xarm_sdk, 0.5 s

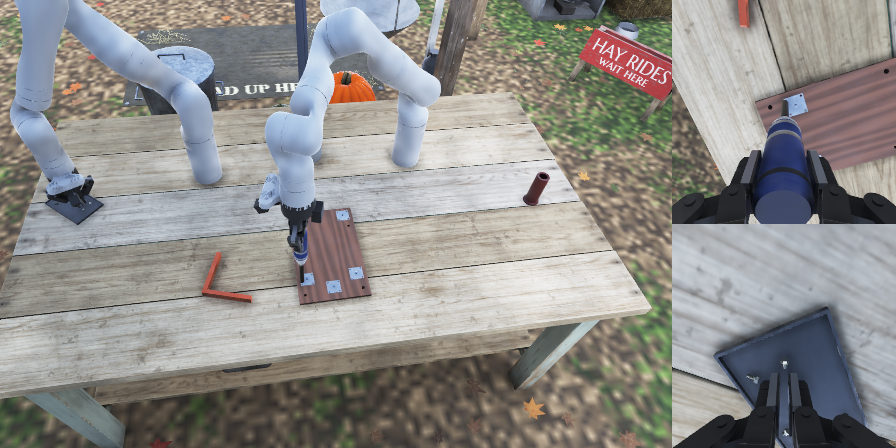R 167 -696 803, -12 -7 -99, 43 -90 1, 6. L 521 -71 981, 1 1 -100, -96 29 -1, 34. Camera 1171 -114 1844, -61 12 -78, 15 99 3
right.set_servo_cartesian([166.9, -695.8, 803.3, 179.6, 8.1, 25.1])
right.set_gripper_position(61)
left.set_servo_cartesian([520.7, -71.0, 981.4, -179.4, 0.5, -106.9])
left.set_gripper_position(340)

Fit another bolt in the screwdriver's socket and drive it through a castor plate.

right.set_servo_cartesian([167.0, -697.2, 793.5, 179.7, 8.1, 25.1])
right.set_gripper_position(81)
left.set_servo_cartesian([519.2, -71.6, 975.3, -179.4, 0.5, -106.9])
left.set_gripper_position(5)
